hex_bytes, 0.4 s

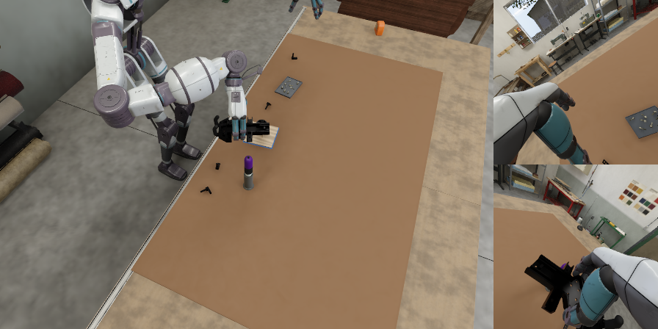R -31 1009 927, 0 100 -1, -1 -1 -100, 72, tips 22 13 153, 34 105 155, 9 106 155. L 290 957 1669, 0 100 0, -91 0 41, 119, tips 21 14 152, 30 -130 154, 6 -130 154. Base. Camera 2033, 0 80 59, 100 0 0

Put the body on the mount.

A124097FF7F97FE4F8850800800800800800800800800800800800800800800800000800800800800800800800800800800800800
